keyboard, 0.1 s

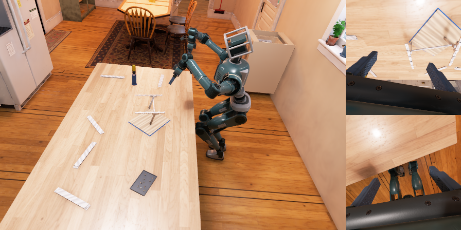R 219 867 1838, 0 100 0, 19 0 98, 110. L 80 896 1478, -40 91 8, -32 -6 -95, 110. Base. Camera 1180, 6 64 76, 100 -9 0

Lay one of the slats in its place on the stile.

B 4 -16 -0.6
